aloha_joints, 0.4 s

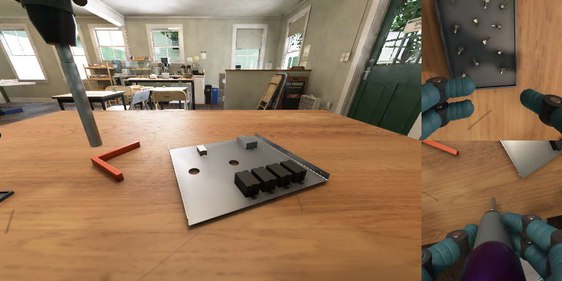R joints 130 21 -65 92 -73 98 22, 343 128 288, 1 0 -100, -18 -98 0, 20, tips 0 -20 145, 12 18 146, -12 18 147. L joints 95 105 -93 118 -86 64 29, 390 418 65, -1 -1 -100, 100 -8 -1, 41, tips 0 35 135, 12 -23 131, -12 -24 131. Torso joints 416. Base. Head 0 24. Camera 193 0 221, 91 0 -41, 0 -100 0
[1.658, 1.830, -1.631, 2.065, -1.504, 1.109, 0.502, 0.33, 0.000, 0.035, 0.135, 0.012, -0.023, 0.131, -0.012, -0.024, 0.131, 2.270, 0.373, -1.136, 1.610, -1.272, 1.718, 0.392, 0.16, 0.000, -0.020, 0.145, 0.012, 0.018, 0.146, -0.012, 0.018, 0.147, 0.416, 0.000, 0.000, 0.000, 0.000, 0.421]

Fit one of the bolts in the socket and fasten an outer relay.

[1.669, 1.790, -1.669, 2.048, -1.526, 1.081, 0.257, 0.17, 0.000, 0.025, 0.130, 0.012, -0.014, 0.130, -0.012, -0.013, 0.131, 2.266, 0.372, -1.137, 1.611, -1.272, 1.716, 0.391, 0.04, 0.000, 0.011, 0.130, 0.012, -0.006, 0.135, -0.012, -0.009, 0.134, 0.417, 0.000, 0.000, 0.000, 0.000, 0.422]
